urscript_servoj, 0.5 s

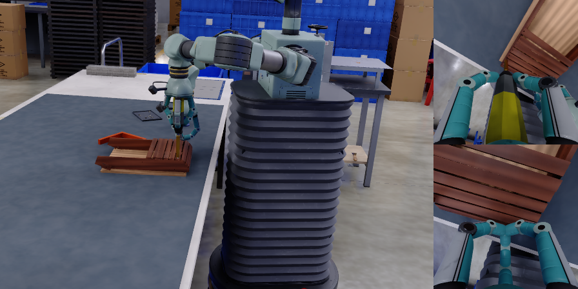R joints 79 4 -88 101 -136 106 -6, 401 94 75, 2 10 -99, -35 -93 -10, 0, tips 0 -6 132, 5 3 132, -6 3 131. L joints 110 48 -107 118 -110 100 1, 425 233 182, -1 2 -100, 81 -58 -2, 27, tips 0 22 145, 19 -10 145, -19 -10 145. Torso joints 306. Base. Camera 476 1782 652, -11 -94 -33, -99 10 5
servoj([1.3797, 0.0635, -1.5434, 1.7658, -2.3663, 1.8455, -0.1000]) # right
rq_move(255) # right
set_thumb([0.000, -0.006, 0.132]) # right
set_index([0.005, 0.003, 0.132]) # right
set_middle([-0.006, 0.003, 0.131]) # right
servoj([1.9190, 0.8435, -1.8702, 2.0658, -1.9237, 1.7481, 0.0122]) # left
rq_move(207) # left
set_thumb([0.000, 0.022, 0.145]) # left
set_index([0.019, -0.010, 0.145]) # left
set_middle([-0.019, -0.010, 0.145]) # left
set_torso([0.306])
set_base([0.000, 0.000, 0.0000])

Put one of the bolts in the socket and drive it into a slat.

servoj([1.3801, 0.0614, -1.5431, 1.7560, -2.3626, 1.8444, -0.1071]) # right
set_thumb([0.000, 0.000, 0.127]) # right
set_index([-0.005, -0.002, 0.124]) # right
set_middle([0.005, -0.003, 0.123]) # right
servoj([1.8777, 0.8476, -1.8834, 2.0655, -1.9470, 1.7147, 0.0247]) # left
rq_move(233) # left
set_thumb([0.000, -0.007, 0.129]) # left
set_index([-0.014, 0.009, 0.120]) # left
set_middle([0.015, 0.009, 0.119]) # left
set_base([0.000, 0.000, 0.0004])
